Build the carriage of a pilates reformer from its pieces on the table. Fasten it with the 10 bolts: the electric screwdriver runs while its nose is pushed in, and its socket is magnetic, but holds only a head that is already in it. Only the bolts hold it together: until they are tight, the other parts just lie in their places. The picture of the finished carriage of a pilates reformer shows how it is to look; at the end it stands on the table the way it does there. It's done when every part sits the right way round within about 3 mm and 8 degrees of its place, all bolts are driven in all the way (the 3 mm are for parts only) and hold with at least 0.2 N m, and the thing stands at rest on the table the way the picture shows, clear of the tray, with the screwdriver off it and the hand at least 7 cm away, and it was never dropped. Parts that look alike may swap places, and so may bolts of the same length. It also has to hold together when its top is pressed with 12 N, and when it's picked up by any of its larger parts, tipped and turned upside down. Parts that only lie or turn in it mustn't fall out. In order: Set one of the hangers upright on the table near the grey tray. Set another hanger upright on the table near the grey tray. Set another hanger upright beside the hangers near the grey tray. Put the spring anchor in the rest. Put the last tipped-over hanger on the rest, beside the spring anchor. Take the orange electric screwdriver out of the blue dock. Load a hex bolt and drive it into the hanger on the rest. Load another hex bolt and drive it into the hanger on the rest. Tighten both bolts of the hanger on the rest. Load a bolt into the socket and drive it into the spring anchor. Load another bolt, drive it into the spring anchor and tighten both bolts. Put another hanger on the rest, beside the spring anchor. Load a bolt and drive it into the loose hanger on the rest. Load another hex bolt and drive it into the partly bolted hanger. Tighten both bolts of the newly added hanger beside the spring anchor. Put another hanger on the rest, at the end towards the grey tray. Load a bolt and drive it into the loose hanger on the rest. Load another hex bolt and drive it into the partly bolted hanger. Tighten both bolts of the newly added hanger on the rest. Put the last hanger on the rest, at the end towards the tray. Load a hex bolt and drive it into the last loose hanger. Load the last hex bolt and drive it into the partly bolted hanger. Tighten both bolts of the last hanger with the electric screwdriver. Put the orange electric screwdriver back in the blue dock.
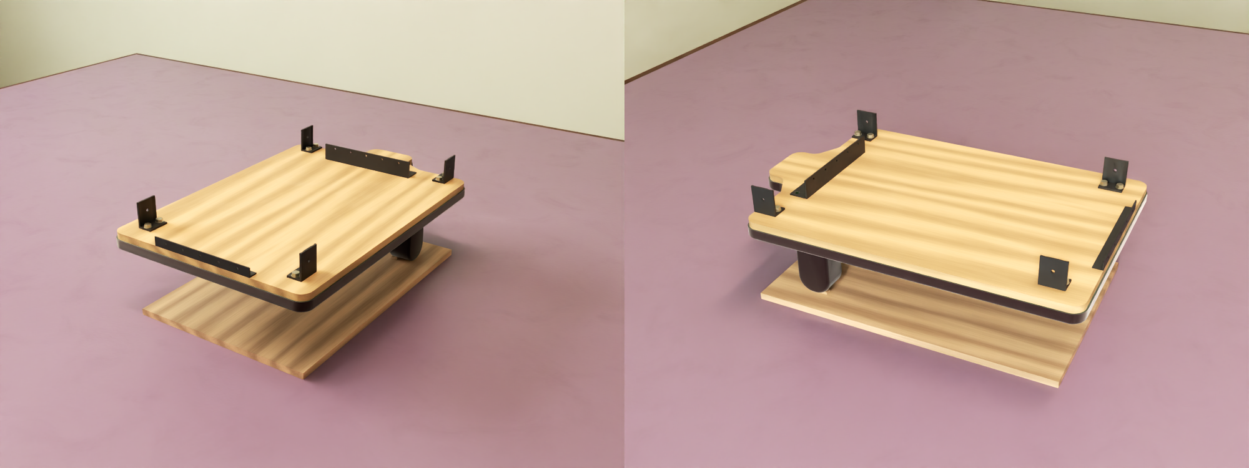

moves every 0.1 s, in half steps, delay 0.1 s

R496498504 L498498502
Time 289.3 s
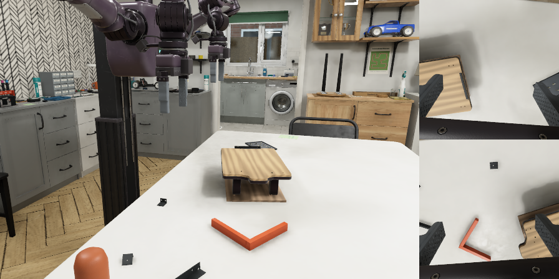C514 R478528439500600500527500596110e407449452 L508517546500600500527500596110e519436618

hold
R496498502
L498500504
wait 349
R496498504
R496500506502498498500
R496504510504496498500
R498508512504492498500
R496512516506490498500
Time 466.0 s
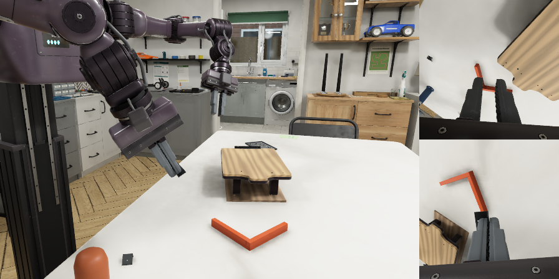C514 R485547383543585530423551462001e387467337 L504536474492586449585532541015e465468570

R498462528496474478500 L456464415486490510500
R500462526494474478500 L461466417486490510500
R500462526494474478500 L463464417486488510500
R498462526494476478500 L461464417486488510500e536488473
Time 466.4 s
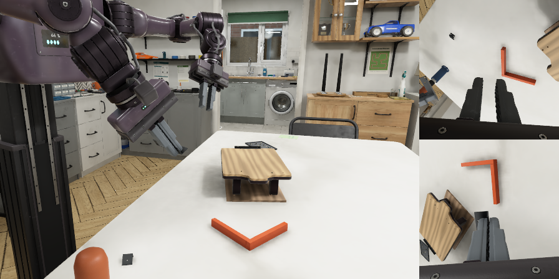C514 R485539389549579535442560445001e383466336 L496529456490579440579543544015e471467566

R496462526494476476500 L459466417486490510500
R496462526492476476500 L459466417486490510500
R496462526492478476500 L459470417486490512500e543492457
R498458528492478476500e488496498 L460472415486490512500
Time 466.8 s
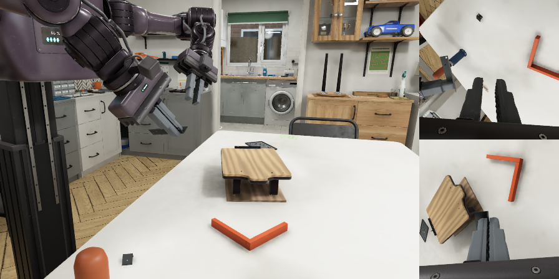C514 R485531394555573539461565434001e380464335 L488522439489573433572552546015e477466560

R498462526492480476500 L463478419488490510500e545492447
R498468526492482478500e492502500 L467482429490492510500
R500470522494486482500 L475484442490494508500e531492457
R496482516496490490500e498504500 L483490462492496504500
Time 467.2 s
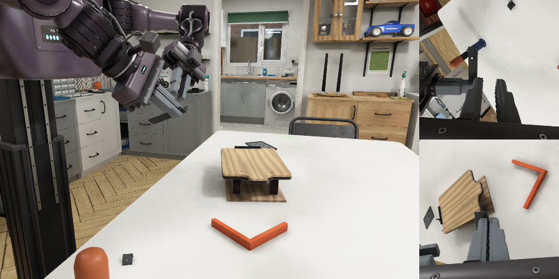C514 R485524400561566544484565425001e377462335 L480518421488566426563563545015e488465548

R498484510498494494500 L492490478e512492480
L494498492498500502500
R500494500500500498500 L498494498
hold
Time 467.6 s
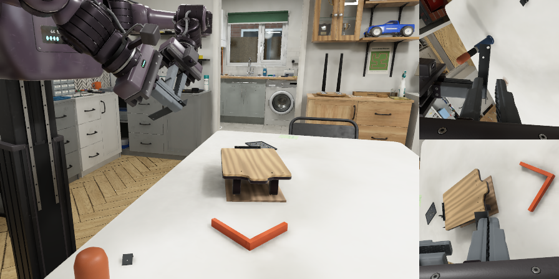C514 R485522401562564545488564424001e376462335 L479517418488564424562565544015e489464545

hold
R498498502
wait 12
L498502496
L498508490
L496516478
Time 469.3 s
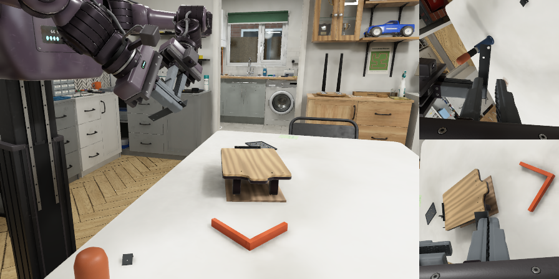C514 R485522402562564545488564424001e376462335 L479517417488564424562565544015e490464544

L493522468
L495522468
L496520472
L494516478
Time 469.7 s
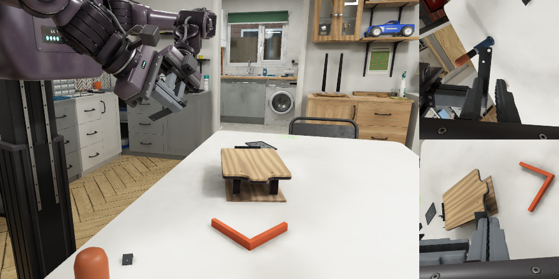C514 R485522401562564545488564424001e377462335 L479522410488564424562565544015e494466537

L496510484
L496508490
L498506496
L498502498
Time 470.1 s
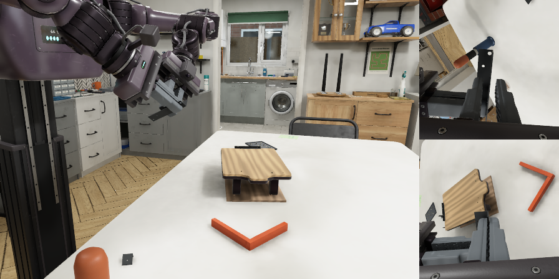C514 R485522401562564545488564424001e376462335 L478525407487564424562565544015e495468534

L498498500
hold
L498498502500500500485
hold
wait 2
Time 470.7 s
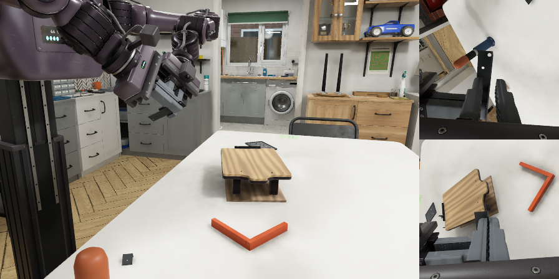C514 R485522401562564545488564424001e376462335 L478525407487564424562565544015e496468533

hold
hold
hold
hold
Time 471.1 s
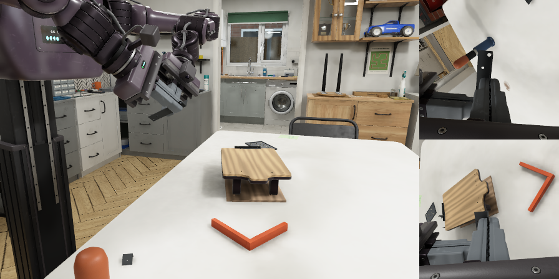C514 R485522401562564545488564424001e376462335 L478525407488564424562565544000e496468533

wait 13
R498498500500500500514
R498498500500500500507
hold
hold
hold
R498500502
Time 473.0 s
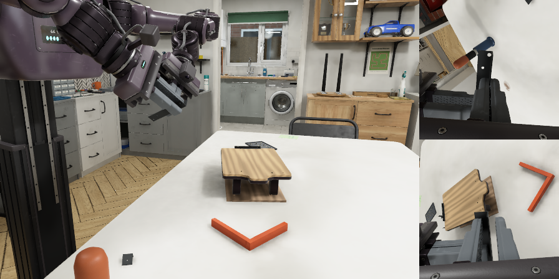C514 R485522401562564545488564424008e376462335 L478525407487564424562565544000e496468533

hold
R496498500
R492494498
R486488496
R482482492
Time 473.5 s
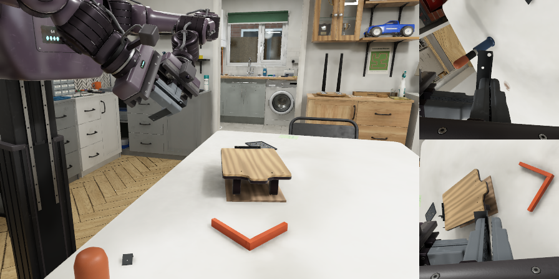C514 R484521401562564545488564424006e375462335 L478525407487564424562565544000e496468533

R472474485 L500498502
R464466479 L502500504502500500500
R455458469 L510506514506498502500
R449458461 L520512526510494504500
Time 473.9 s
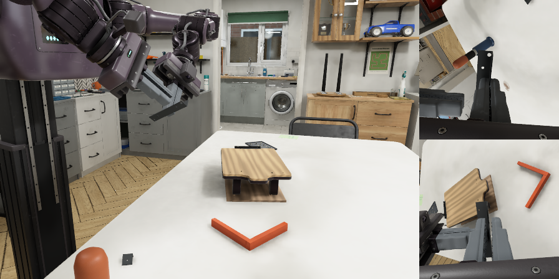C514 R478515397562564545488564424006e364461334 L479525408487565425562564545000e495467534

R449464453 L535522541516490506500
R451472445 L549530555522488508500e494486514
R453480439 L559536563526486510500
R457490437 L559540567528484510500
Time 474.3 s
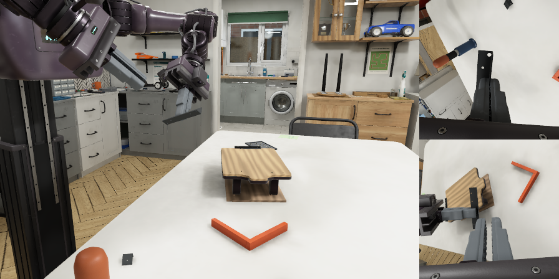C514 R467508385562564545488564424006e348460337 L488531417490574434555560558000e494465538

R463498443 L559542569530482509500
R469498455 L561540567530482507500
R480500472 L563540567528482506500
R490500488 L561540567528480506500e506492488
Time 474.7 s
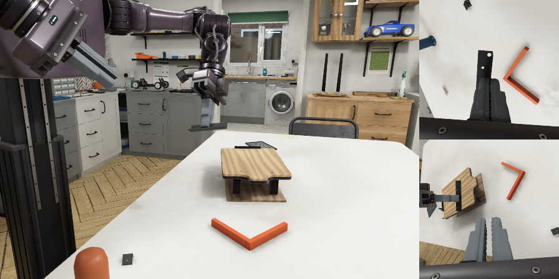C514 R460507373562564545488564424006e339462340 L502540432492586450542548577000e493465539

R496500496e502504500 L561544567528480506500
L559546565528480504500e512496476
Re506506498 L557550565530478501500
L557550565528478500500e513498470
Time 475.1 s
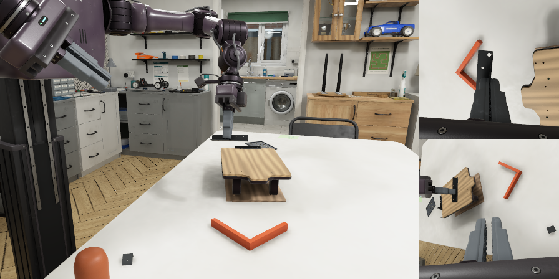C514 R459507372562564545488564424006e339462340 L516550446495595468527532591000e495464535

Re506508498 L555558567528478502500
L555554561526478500500e515504460
L543560557526480498500
L537552543522482496500
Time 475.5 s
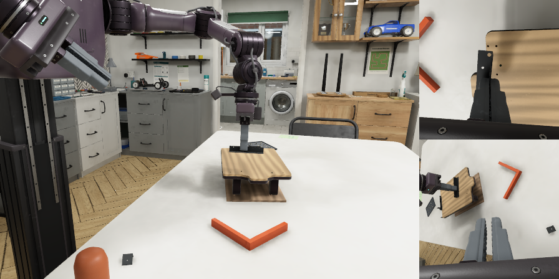C514 R459507372562564545488564424006e339462340 L528563460498599488511512599000e498466528

L523544534518486498500
L512528520512492498500
L504516510506496498500
hold
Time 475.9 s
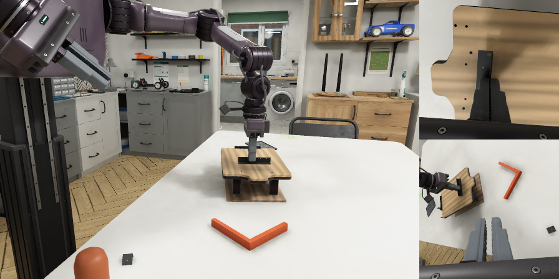C514 R459507372562564545488564424006e339462340 L533572466499600500502500600000e499469523

hold
hold
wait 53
L498500500
L500500494
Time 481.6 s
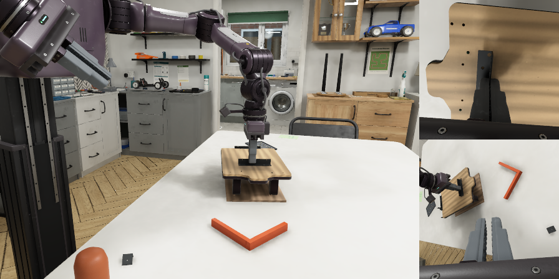C514 R459507372562564545488564424006e339462340 L533572466500600500502500600000e499469523

L500502486
L498504480
L498506476
L500506478
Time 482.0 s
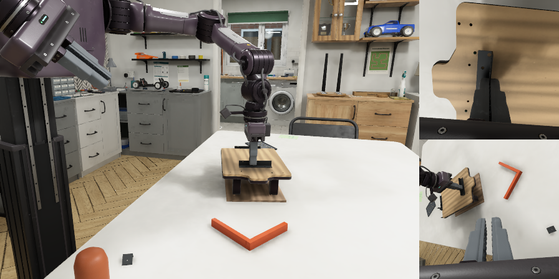C514 R459507372562564545488564424006e339462340 L533573463500600500502500600000e499470520

L502506486
L500504494
L498502500
hold
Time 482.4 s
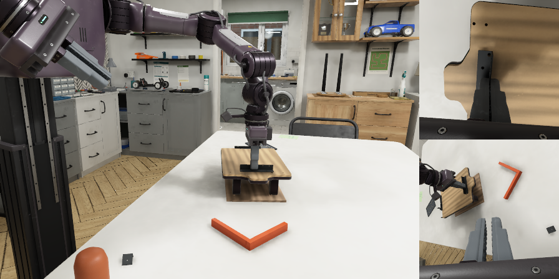C514 R459507372562564545488564424006e339462340 L533575459500600500502500600000e500471516

hold
hold
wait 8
L500498502
hold
